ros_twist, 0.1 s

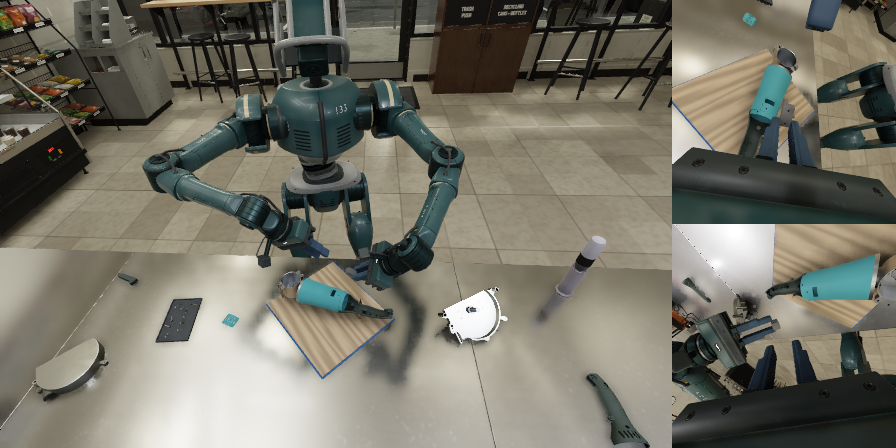R 480 -61 1015, -1 64 -77, -52 -66 -55, 23. L 505 33 940, -44 -53 -72, -89 38 26, 14. Base. Camera 1051 -69 1618, -74 7 -67, 14 99 -6

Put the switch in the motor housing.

right_twist: {linear: {x: -0.022, y: -0.160, z: 0.102}, angular: {x: -0.42, y: 0.00, z: -0.05}}
right_gripper: {position: 0.023}
left_twist: {linear: {x: 0.093, y: 0.101, z: -0.097}, angular: {x: 0.86, y: -1.01, z: -0.23}}
left_gripper: {position: 0.000}
cmd_vel: {linear: {x: 0.000, y: 0.000}, angular: {z: 0.00}}
